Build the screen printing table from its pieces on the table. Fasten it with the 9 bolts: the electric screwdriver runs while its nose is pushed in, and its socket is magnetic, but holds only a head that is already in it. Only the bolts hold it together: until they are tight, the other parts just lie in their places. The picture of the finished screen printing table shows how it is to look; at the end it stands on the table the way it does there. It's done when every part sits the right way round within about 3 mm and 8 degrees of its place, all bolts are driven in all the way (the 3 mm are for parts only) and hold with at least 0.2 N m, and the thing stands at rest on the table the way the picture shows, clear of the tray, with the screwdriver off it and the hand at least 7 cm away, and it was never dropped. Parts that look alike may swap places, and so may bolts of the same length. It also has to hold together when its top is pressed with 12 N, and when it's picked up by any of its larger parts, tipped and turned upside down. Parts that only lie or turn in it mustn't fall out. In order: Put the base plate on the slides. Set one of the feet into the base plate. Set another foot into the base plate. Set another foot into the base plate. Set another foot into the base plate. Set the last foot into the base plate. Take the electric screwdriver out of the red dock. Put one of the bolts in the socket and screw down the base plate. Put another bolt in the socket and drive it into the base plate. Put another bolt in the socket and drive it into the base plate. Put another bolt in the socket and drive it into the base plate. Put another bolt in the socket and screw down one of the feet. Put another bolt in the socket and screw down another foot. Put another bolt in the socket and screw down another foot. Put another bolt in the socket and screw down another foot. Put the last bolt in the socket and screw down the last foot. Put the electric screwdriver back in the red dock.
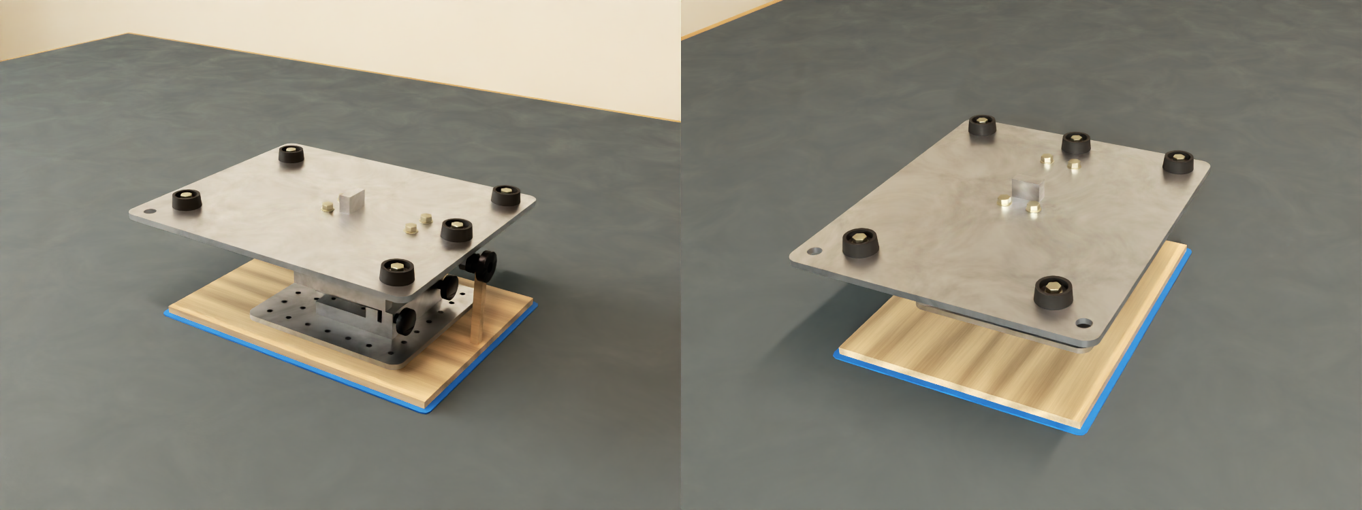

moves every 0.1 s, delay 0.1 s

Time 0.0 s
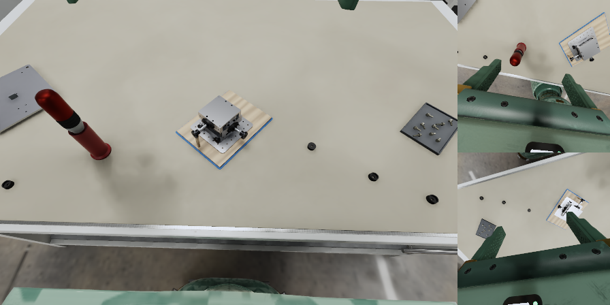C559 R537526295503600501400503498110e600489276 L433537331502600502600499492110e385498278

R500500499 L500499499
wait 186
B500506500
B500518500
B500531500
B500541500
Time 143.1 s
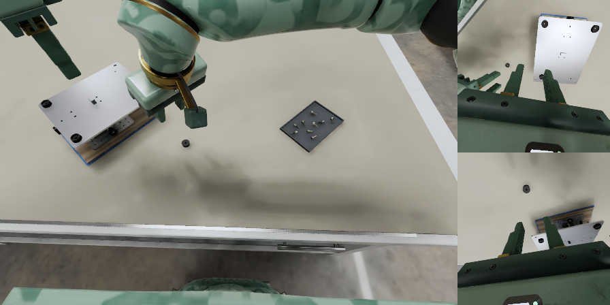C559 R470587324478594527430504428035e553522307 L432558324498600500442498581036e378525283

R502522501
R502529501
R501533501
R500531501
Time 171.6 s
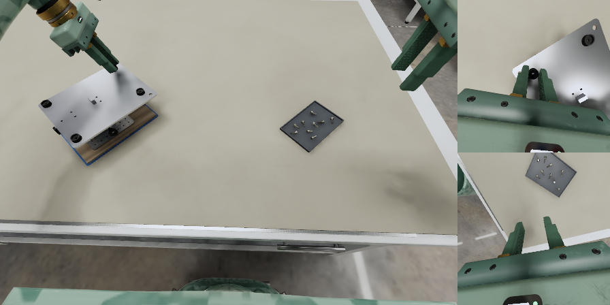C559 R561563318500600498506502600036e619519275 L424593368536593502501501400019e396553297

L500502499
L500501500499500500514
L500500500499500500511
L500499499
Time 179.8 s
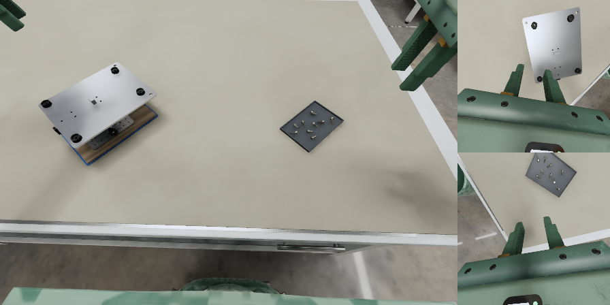C559 R561563318500600498506502600036e619519275 L398556354528596509536498407036e379533285

L458480477499484502500
L456487475499483502500
L456493475499482502500
L456498475500482502500
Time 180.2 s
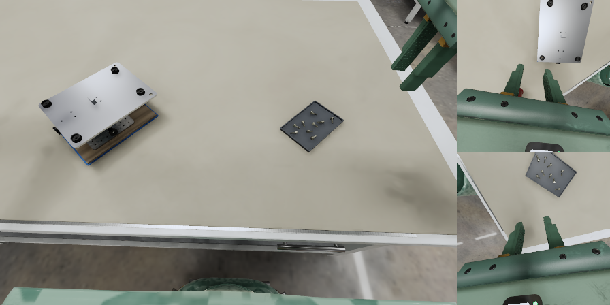C559 R561563318500600498506502600036e619519275 L380547345522597514558498419036e371528274

L456500475500482502500
L455501475500483502500
L455501476501483502500
L455500476501482501500
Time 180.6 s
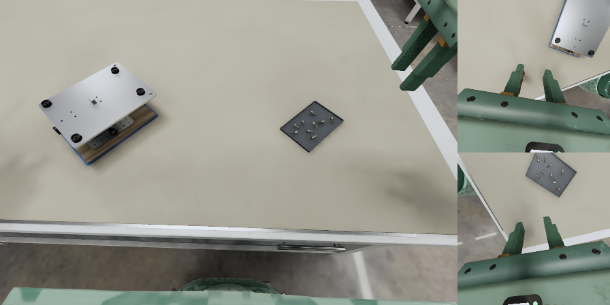C559 R561563318500600498506502600036e619519276 L360547334515597519578500437036e365528263

L455501476501482501500
L454505477502483501500
L455511477502483501500
L457519477502483500500
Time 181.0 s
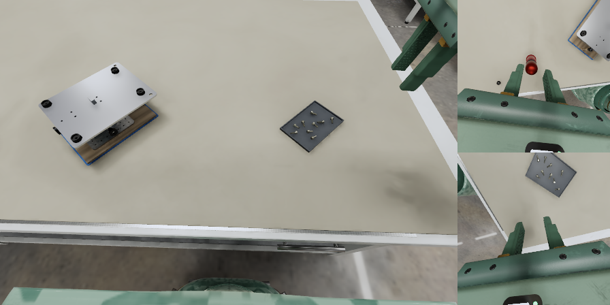C559 R561563318500600498506502600036e619519275 L340549325508597524592502460036e362530254

L461525479502485500500
L465529481502487501500
L469532482503488500500
L474536484503489500500
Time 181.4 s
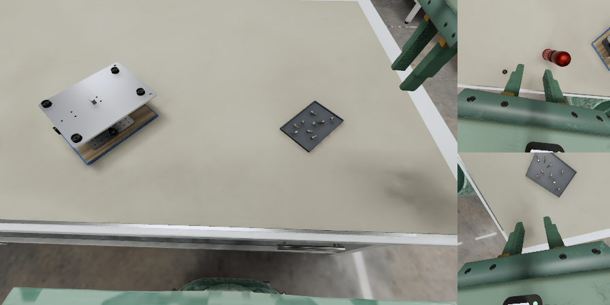C559 R561563318500600498506502600036e619519275 L323559316502596528598503482036e360532245

L477540484502490500500
L477542485502491500500
L476542485503490500500
L475542486503490500500
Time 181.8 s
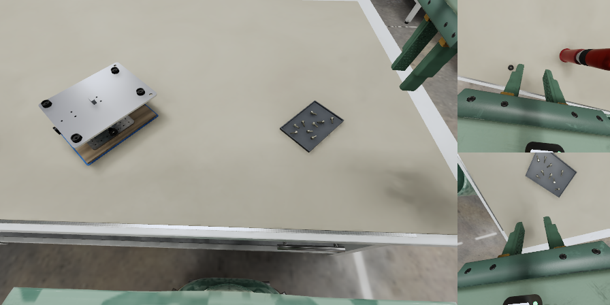C559 R561563318500600498506502600036e619519276 L312576309498595531600503498036e359533237

L475541488502491499500
L476540490502492499500
L480536492502492500500
L485527493502494500500
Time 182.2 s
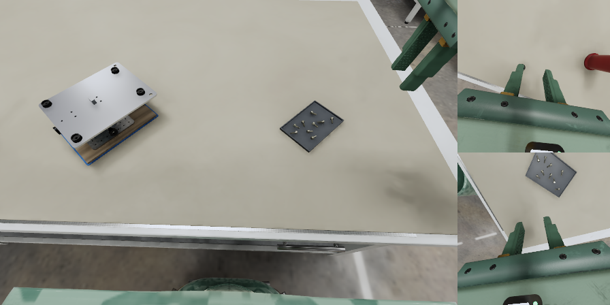C559 R561563318500600498506502600036e619519275 L301594303495594534599501512036e359536239

L491517495502496500500
L496507498
hold
hold
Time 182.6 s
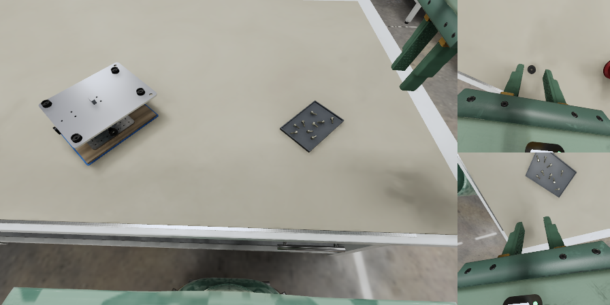C559 R561563318500600498506502600036e619519275 L296602301492593535598501518036e359538242

hold
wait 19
L500501499
L500506499
L500512500
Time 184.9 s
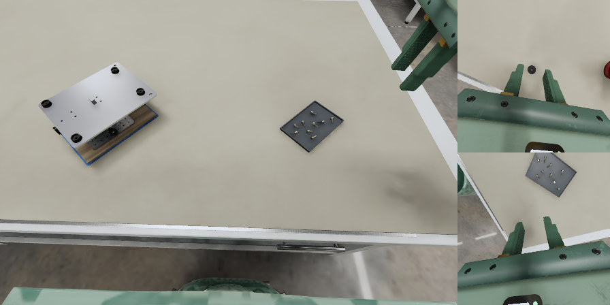C559 R561563318500600498506502600036e619519276 L296603301492593535598501518036e359538242

L500517500
L500519501
L500517500
L500513499
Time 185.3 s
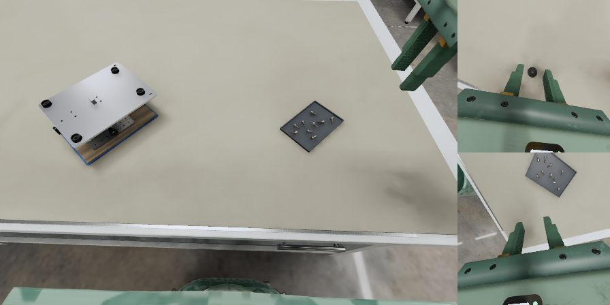C559 R561563318500600498506502600036e619519276 L296610301492593535598501518036e360540244

L500508499
L500504499
L500501500
L500500500500500500479
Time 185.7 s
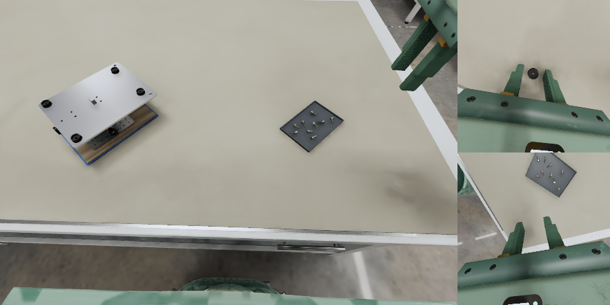C559 R561563318500600498506502600036e619519276 L296613301492593536598501518036e360542246

hold
hold
hold
L500500500500500500496
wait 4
Le500504498
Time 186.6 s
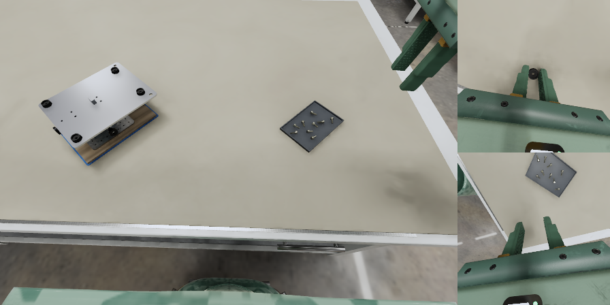C559 R561563318500600498506502600036e619519276 L296613301492593535598501518019e360542246

hold
hold
L500500499
hold
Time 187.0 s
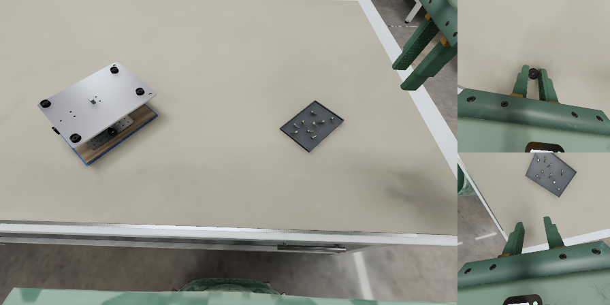C559 R561562318500600498506502600036e619518275 L296613301492593535598501518019e360543245

hold
hold
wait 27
L500498499
L500491499
